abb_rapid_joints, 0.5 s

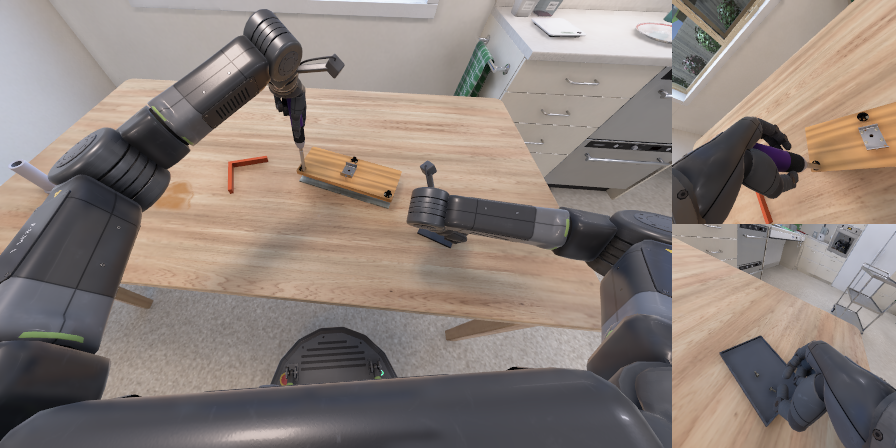R joints 66 52 -86 120 38 -115 166, 415 -311 35, 30 -5 -95, -9 -100 2, 1, tips 18 35 106, 18 59 108, 7 43 74, -10 40 66, -21 39 60. L joints 87 15 -68 71 50 -86 45, 635 60 205, -7 6 -100, -100 6 8, 33, tips 15 -23 124, 24 -70 126, 6 -71 125, -10 -40 66, -21 -39 59. Torso joints 248. Base. Head -3 53. Camera 105 -6 563, 54 -3 -84, -6 -100 0
T_ROB_R: MoveAbsJ [65.9,51.8,-86.2,119.8,38.3,-115.4,165.6], vmax, fine, tool0;
T_ROB_R: g_MoveTo 1.3;
T_ROB_R: Set_thumb [17.6,35.0,106.2];
T_ROB_R: Set_index [18.2,59.5,107.7];
T_ROB_R: Set_middle [6.6,43.1,74.0];
T_ROB_R: Set_ring [-10.1,40.1,65.9];
T_ROB_R: Set_little [-21.5,38.7,59.8];
T_ROB_L: MoveAbsJ [87.0,15.2,-68.3,71.3,50.2,-85.6,45.5], vmax, fine, tool0;
T_ROB_L: g_MoveTo 32.8;
T_ROB_L: Set_thumb [15.4,-22.8,124.3];
T_ROB_L: Set_index [23.9,-70.3,125.6];
T_ROB_L: Set_middle [5.8,-70.9,125.2];
T_ROB_L: Set_ring [-10.0,-40.2,66.4];
T_ROB_L: Set_little [-21.1,-38.6,59.2];
Set_torso [248.2];
Set_base [0.0,0.0,0.0];
Set_head [-3.4,52.8];

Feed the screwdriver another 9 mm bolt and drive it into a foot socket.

T_ROB_R: g_MoveTo 1.5;
T_ROB_R: Set_thumb [17.6,34.8,106.2];
T_ROB_R: Set_index [18.1,59.6,107.7];
T_ROB_R: Set_middle [6.6,43.1,74.1];
T_ROB_R: Set_ring [-10.1,40.0,65.7];
T_ROB_R: Set_little [-21.4,38.7,59.8];
T_ROB_L: MoveAbsJ [86.7,15.5,-68.3,71.8,50.3,-85.7,45.7], vmax, fine, tool0;
T_ROB_L: g_MoveTo 23.4;
T_ROB_L: Set_thumb [14.7,-25.7,123.8];
T_ROB_L: Set_index [23.9,-62.0,125.6];
T_ROB_L: Set_middle [6.3,-64.2,125.2];
T_ROB_L: Set_ring [-10.4,-40.2,66.5];
T_ROB_L: Set_little [-20.9,-38.6,59.2];
Set_base [0.0,-0.1,0.0];
